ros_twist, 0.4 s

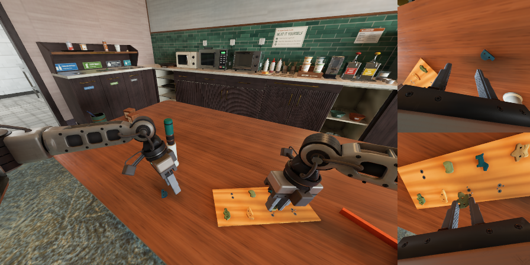R 425 -82 60, 0 15 -99, 44 -89 -13, 22. L 374 226 65, 0 -33 -94, 51 81 -29, 51. Base. Head 22 31. Camera 124 34 443, 80 32 -51, 37 -93 0

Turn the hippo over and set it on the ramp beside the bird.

right_twist: {linear: {x: 0.011, y: -0.013, z: -0.065}, angular: {x: -0.30, y: 0.01, z: -0.04}}
right_gripper: {position: 0.000}
left_twist: {linear: {x: -0.012, y: 0.111, z: -0.056}, angular: {x: 0.74, y: -0.15, z: -0.83}}
left_gripper: {position: 0.051}
cmd_vel: {linear: {x: 0.000, y: 0.000}, angular: {z: 0.000}}
head: {pan: 0.00, tilt: 0.00}
